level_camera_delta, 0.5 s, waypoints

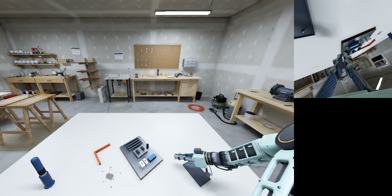R 209 625 476, -73 50 46, -62 -23 -75, 6. Base. Camera 721, 0 37 93, 100 0 0

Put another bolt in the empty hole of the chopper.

R405498528457498451495 B500500500
